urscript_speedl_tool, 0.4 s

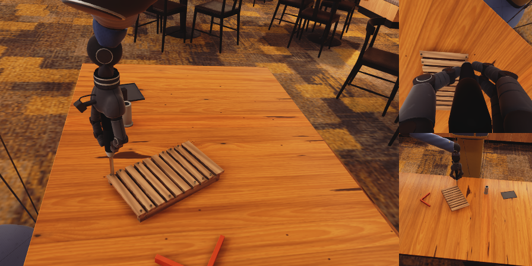R -187 553 690, -1 100 0, -65 -1 76, 16, tips 0 -19 175, 15 22 177, -15 17 176. Base. Camera 708, 6 58 81, 100 -10 0

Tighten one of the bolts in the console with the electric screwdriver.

speedl(in_tool([0.001, 0.000, 0.000, 0.00, 0.00, 0.00]), a=5)
rq_move(252)
set_thumb([0.000, 0.000, 0.000])
set_index([0.000, 0.000, 0.000])
set_middle([0.000, 0.000, 0.000])
set_base([0.000, 0.000, 0.000])
